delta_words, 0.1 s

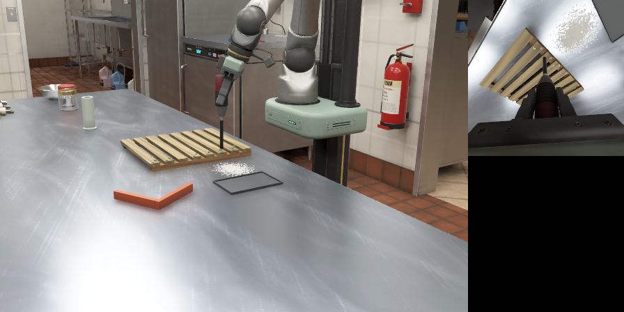R -33 281 1433, -35 93 5, -16 -1 -99, 35. Base. Camera 455, 0 30 95, 100 0 0

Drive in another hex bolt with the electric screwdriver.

R down 3 tipaway 0 close 10 B500500500
